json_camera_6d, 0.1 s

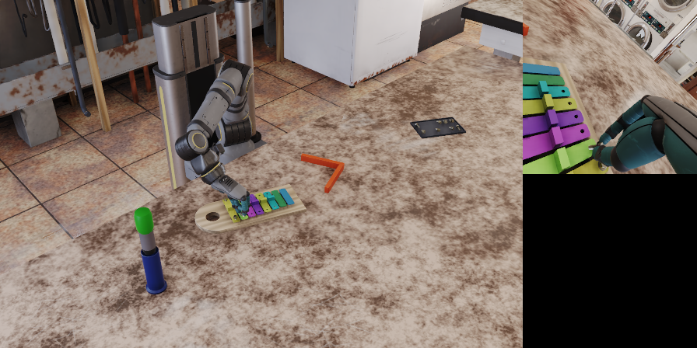R -51 95 1470, 15 75 65, 79 31 -53, 0, tips 13 29 104, 13 48 106, 5 37 60. Base. Camera 967, -3 -82 -58
{"arm": {"position": [-0.051, 0.095, 1.470], "rotation": [0.593, -0.593, 0.545, 0.791, 0.305, -0.530], "gripper": 0.000, "thumb": [0.013, 0.029, 0.104], "index": [0.013, 0.048, 0.106], "middle": [0.005, 0.037, 0.060]}, "base": [0.000, 0.000, 0.000]}

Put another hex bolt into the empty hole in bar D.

{"arm": {"position": [-0.051, 0.096, 1.469], "rotation": [0.595, -0.581, 0.555, 0.791, 0.302, -0.531], "gripper": 0.000, "thumb": [0.014, 0.032, 0.104], "index": [0.013, 0.046, 0.105], "middle": [0.005, 0.037, 0.061]}, "base": [0.000, 0.000, 0.000]}
